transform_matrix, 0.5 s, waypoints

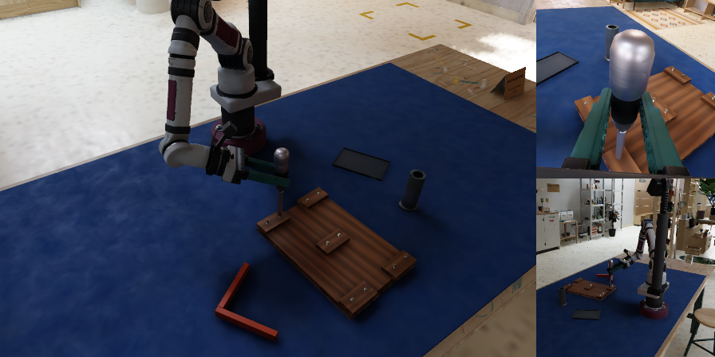R 368 -94 155, 47 81 -34, 86 -50 0, 29. Camera 923 -510 741, -63 42 -65, 55 83 1
matrix: 0.170 0.864 0.473 0.368 0.291 -0.503 0.814 -0.094 0.942 0.000 -0.337 0.155; gripper: 0.029

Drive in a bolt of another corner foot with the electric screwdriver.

matrix: 0.168 0.865 0.473 0.368 0.293 -0.502 0.814 -0.094 0.941 0.001 -0.338 0.152; gripper: 0.000
